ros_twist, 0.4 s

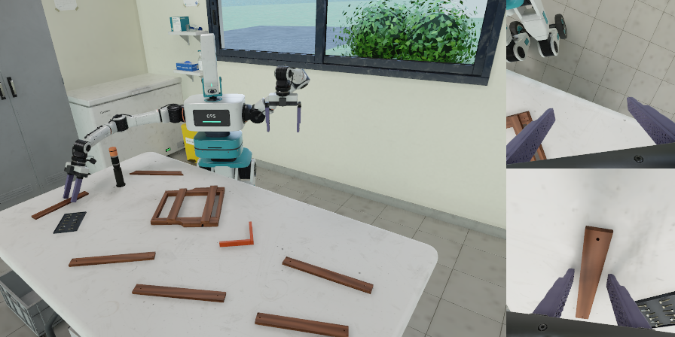R 611 -619 19, 44 -23 -87, 45 89 0, 58. L 382 406 296, 0 -1 -100, 0 100 -1, 128. Base. Camera 1988 509 875, -89 -14 -44, -14 99 -4

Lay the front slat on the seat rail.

right_twist: {linear: {x: 0.000, y: 0.000, z: 0.000}, angular: {x: 0.00, y: 0.00, z: 0.00}}
right_gripper: {position: 0.020}
left_twist: {linear: {x: 0.000, y: 0.000, z: 0.000}, angular: {x: 0.00, y: 0.00, z: 0.00}}
left_gripper: {position: 0.128}
cmd_vel: {linear: {x: 0.000, y: 0.000}, angular: {z: 0.000}}
